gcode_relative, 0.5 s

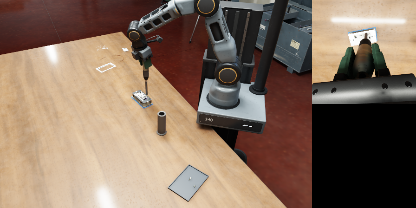R 26 -393 234, -21 17 -96, 64 77 0, 30. Base. Camera 1202 -32 934, -76 -20 -61, -25 97 0

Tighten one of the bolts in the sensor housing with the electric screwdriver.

G91 G1 X0.3 Y-0.4 Z-5.4 A0.0 B0.0 C0.0 S0.0
